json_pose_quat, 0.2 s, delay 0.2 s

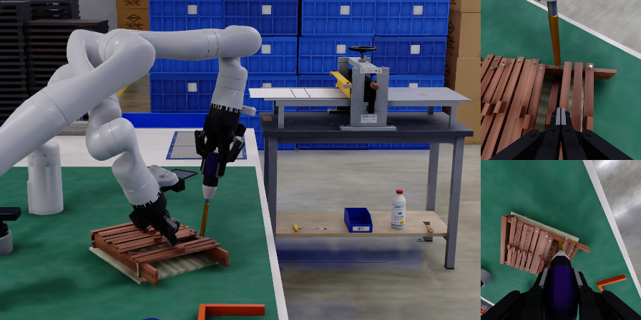R 553 -16 223, -21 -18 -96, 83 -55 -8, 34. L 454 -107 76, 35 40 -85, 67 -74 -8, 0. Camera 585 -1731 669, 2 97 -24, 100 -2 0
{"right": {"position": [0.553, -0.016, 0.223], "rotation": [0.029, 0.871, 0.471, -0.137], "gripper": 0.034}, "left": {"position": [0.454, -0.107, 0.076], "rotation": [0.133, -0.901, -0.334, -0.243], "gripper": 0.000}}

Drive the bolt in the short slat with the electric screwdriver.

{"right": {"position": [0.553, -0.016, 0.224], "rotation": [0.022, 0.870, 0.471, -0.141], "gripper": 0.000}, "left": {"position": [0.452, -0.105, 0.064], "rotation": [0.137, -0.902, -0.331, -0.240]}}
